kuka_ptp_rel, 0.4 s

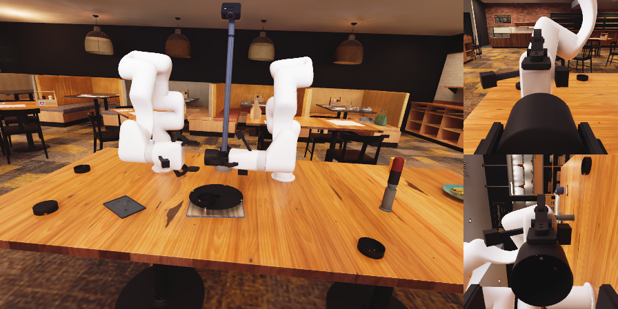R joints 22 12 -19 139 95 91 119, 442 -59 216, 0 100 0, 0 0 -100, 89. L joints 43 14 -34 139 103 92 -150, 437 17 215, 0 -100 0, -100 0 0, 61. Camera 1243 126 488, -95 -6 -30, -8 100 4

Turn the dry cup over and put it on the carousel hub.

R: PTP_REL {A1 0.61, A2 0.05, A3 0.69, A4 0.03, A5 1.06, A6 -0.72, A7 -0.12}
L: GRIP(51.4)
